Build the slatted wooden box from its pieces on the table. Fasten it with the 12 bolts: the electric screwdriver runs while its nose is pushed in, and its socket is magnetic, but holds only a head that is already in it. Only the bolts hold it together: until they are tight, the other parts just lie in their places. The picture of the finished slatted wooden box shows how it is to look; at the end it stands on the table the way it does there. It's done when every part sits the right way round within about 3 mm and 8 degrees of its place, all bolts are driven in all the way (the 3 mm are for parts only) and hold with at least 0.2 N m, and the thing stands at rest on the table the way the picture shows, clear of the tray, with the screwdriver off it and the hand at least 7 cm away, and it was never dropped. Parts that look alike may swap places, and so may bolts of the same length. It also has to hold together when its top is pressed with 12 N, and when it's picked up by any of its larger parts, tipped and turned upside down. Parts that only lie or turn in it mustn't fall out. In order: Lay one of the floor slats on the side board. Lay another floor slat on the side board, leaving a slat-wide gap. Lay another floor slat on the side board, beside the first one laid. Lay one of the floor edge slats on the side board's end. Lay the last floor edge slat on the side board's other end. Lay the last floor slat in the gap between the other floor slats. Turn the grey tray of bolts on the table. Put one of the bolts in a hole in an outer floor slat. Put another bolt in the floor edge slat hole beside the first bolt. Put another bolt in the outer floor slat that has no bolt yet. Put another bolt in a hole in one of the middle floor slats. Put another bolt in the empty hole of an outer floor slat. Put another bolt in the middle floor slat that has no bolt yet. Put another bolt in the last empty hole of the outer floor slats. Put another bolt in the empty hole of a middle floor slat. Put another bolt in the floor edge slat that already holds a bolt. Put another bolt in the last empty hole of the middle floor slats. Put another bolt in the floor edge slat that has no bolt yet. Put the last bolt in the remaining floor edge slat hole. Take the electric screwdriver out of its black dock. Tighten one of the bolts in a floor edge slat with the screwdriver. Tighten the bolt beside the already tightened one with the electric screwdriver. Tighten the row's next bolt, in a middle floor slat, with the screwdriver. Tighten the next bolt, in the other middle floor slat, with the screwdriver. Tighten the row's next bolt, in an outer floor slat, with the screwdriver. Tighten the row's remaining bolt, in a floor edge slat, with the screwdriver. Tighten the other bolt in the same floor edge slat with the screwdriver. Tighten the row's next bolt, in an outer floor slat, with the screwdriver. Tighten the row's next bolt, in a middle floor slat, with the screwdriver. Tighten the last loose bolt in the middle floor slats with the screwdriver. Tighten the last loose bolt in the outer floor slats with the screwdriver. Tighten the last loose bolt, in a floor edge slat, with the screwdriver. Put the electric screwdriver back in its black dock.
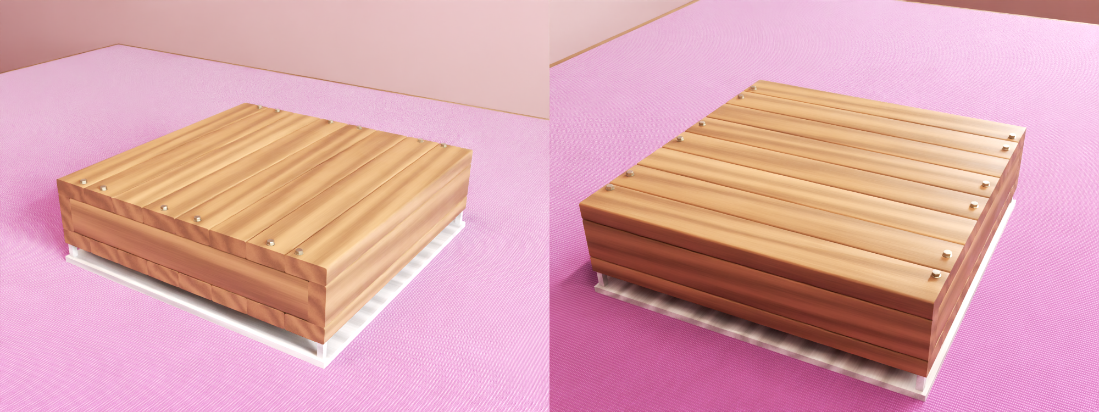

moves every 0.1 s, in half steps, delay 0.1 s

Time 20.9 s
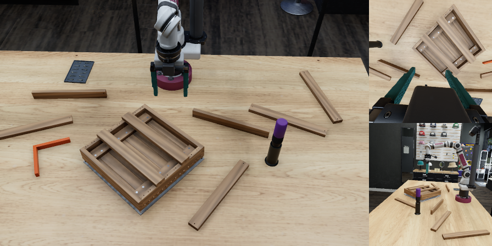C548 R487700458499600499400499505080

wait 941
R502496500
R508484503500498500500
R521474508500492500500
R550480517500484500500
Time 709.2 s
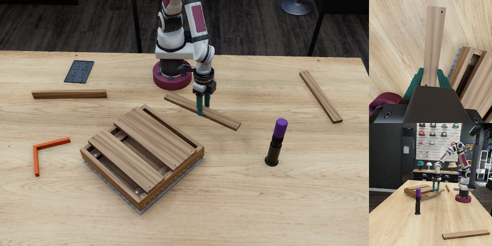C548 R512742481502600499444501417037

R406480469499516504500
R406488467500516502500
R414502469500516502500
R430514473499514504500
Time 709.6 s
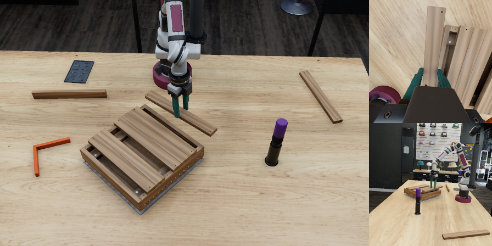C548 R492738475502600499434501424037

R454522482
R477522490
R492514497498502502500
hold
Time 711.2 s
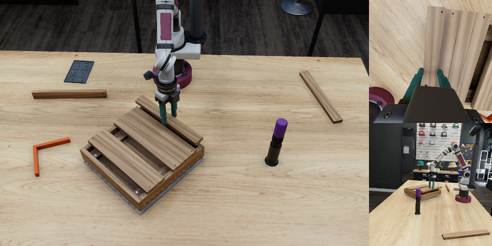C548 R484743472501600499431499428037

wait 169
R500500500
R500506500
R500514500
R500514498
R500510498
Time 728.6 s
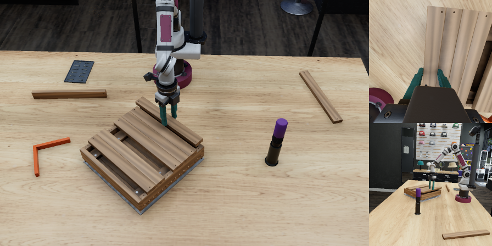C548 R484745472501600499431499428037

R500508498
R498506498
R498504498
R498504500
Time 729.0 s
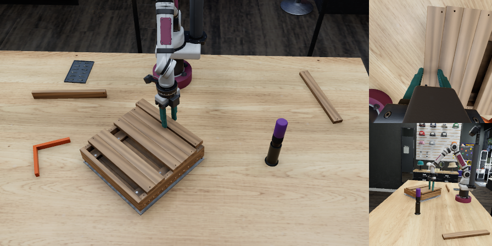C548 R484747471501600499431499428037

hold
hold
hold
hold
hold
hold
hold
hold
hold
hold
hold
hold
hold
R500500500
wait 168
R500502500500500500514
R500502500500500500506
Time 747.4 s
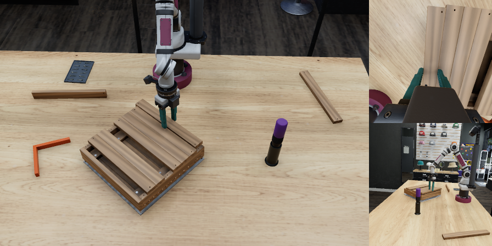C548 R484747471501600499431499428037

hold
hold
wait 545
R500498502
R495496503
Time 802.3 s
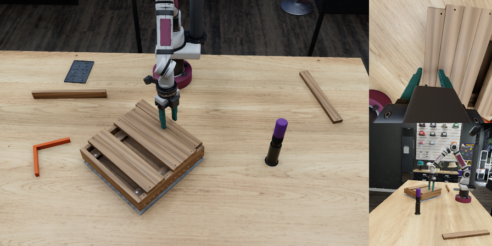C548 R484747471501600499431499428043

R491494506
R491494506
R493496505500500500460
R496498501500500500460
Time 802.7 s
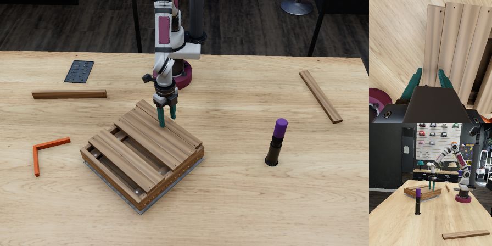C548 R482746472501600498431499428043

R496498499500500500460
R498500500500500500463
hold
R500504500
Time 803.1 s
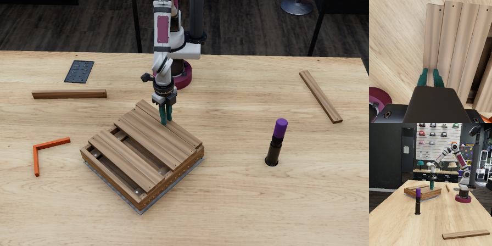C548 R481746472501600498431499428008

R500506500
R500506500
R500506500
R500504500
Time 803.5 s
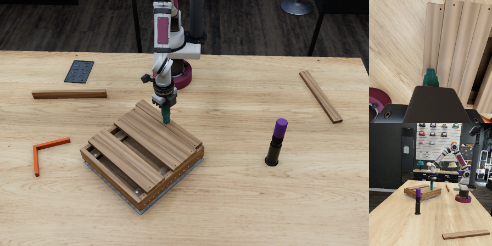C548 R482747472501600498431499428000

R500504500
R502504502
R503504505
R505504505
R505504505
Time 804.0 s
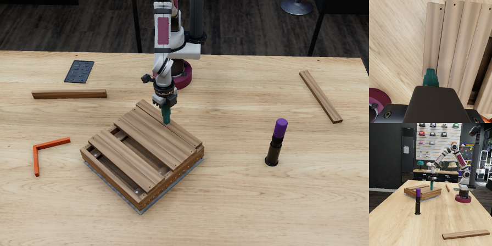C548 R482747473501600498431499428000

R505504505
R505504505
R505504505
R505504507
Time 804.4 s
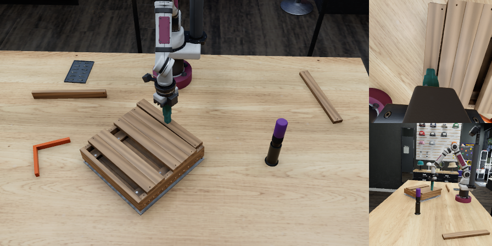C548 R483747473500600498431499428000

R505504507
R505502505
R504496503
R502492500
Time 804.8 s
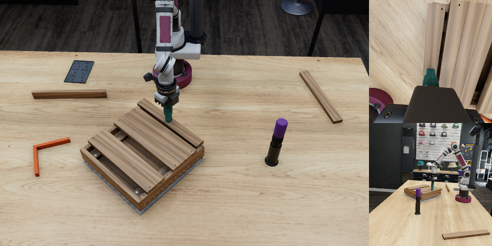C548 R483747474500600498431499428000

R500490500
R500492500
hold
R500498500
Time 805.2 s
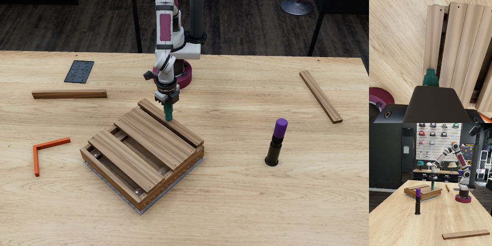C548 R484745474501600498431499428000

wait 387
R500500500500500500514
R500500500498500502508
R500502500497500504514
R502502502497500504500
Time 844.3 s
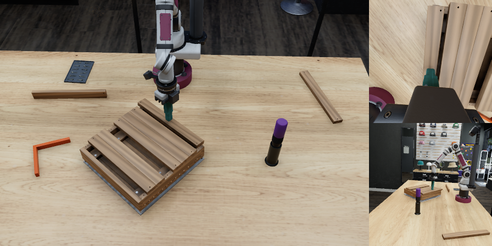C548 R484745474500600498431498428000

R502500502497500504515
R500500502495500505500
R500500502495500505506
R500500500497502504500
